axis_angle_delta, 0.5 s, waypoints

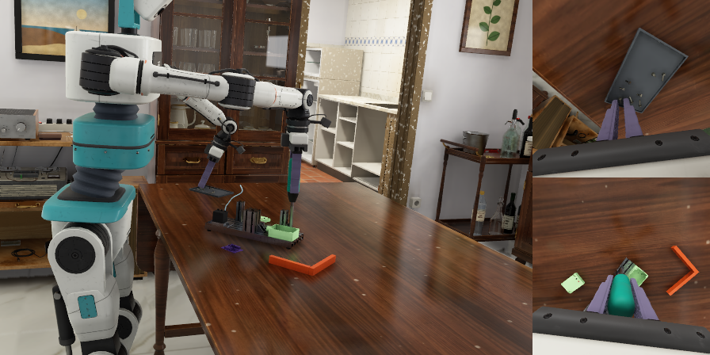R 546 43 922, 1 0 -100, 0 -100 0, 37. L 264 631 779, -36 5 -93, -12 -99 0, 12. Base. Camera 320 -1539 1292, 9 97 -21, 99 -8 7

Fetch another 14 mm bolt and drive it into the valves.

right position: 0.1 0.1 0.2; gripper: 0.0
left position: 0.1 0.1 -0.2; gripper: 0.7
base: 0.0 0.0 0.0
